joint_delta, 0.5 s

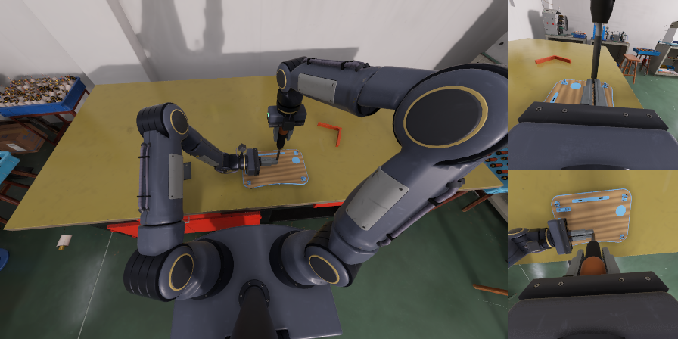R joints -34 22 -20 96 -13 70 21, 440 -141 256, 0 0 -100, 0 -100 0, 34. L joints -11 68 -4 100 94 67 14, 439 -131 102, 0 -100 -9, -100 0 1, 2. Torso joints 480. Base. Camera 41 -6 717, 51 -4 -86, -9 -100 0

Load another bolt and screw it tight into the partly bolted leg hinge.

R501498500501501498499490 L500499500500500500500507 B500500500
